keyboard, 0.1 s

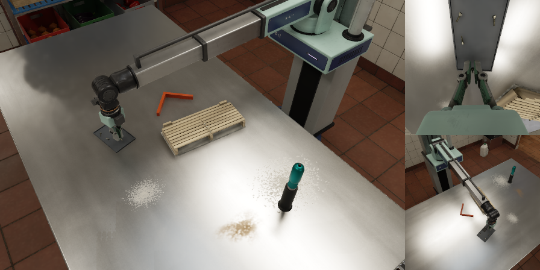R -322 944 832, -1 100 0, 61 1 79, 6. Base. Camera 987, 0 75 66, 100 0 0

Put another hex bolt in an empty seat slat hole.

> d6 r4 k2 e7 l2 x6
